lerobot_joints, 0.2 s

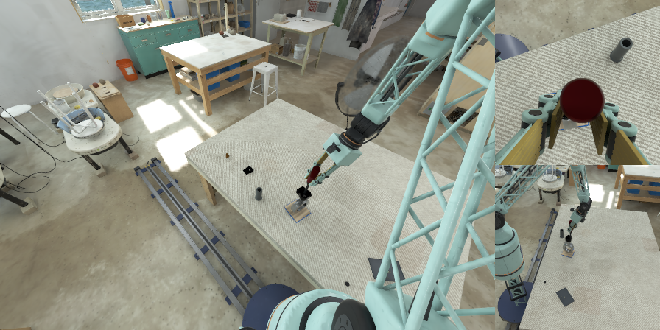R joints 9 43 121 34 35 -157, 611 16 308, -18 35 -92, 89 45 -1, 34. Torso joints 349. Base. Head 12 50. Camera 55 226 1014, 63 13 -77, 21 -98 0
{"j1.pos": 9.0, "j2.pos": 43.3, "j3.pos": 120.8, "j4.pos": 33.8, "j5.pos": 34.9, "j6.pos": -156.8, "grip.pos": 19, "t1.pos": 349.3, "forward.pos": 0.0, "left.pos": 0.0, "turn_left.pos": 0.0, "pan.pos": 12.0, "tilt.pos": 50.1}

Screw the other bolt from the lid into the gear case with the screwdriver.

{"j1.pos": 8.9, "j2.pos": 43.5, "j3.pos": 120.9, "j4.pos": 34.1, "j5.pos": 34.4, "j6.pos": -156.9, "grip.pos": 11, "t1.pos": 349.2, "forward.pos": 0.0, "left.pos": 0.0, "turn_left.pos": 0.0, "pan.pos": 12.0, "tilt.pos": 50.1}
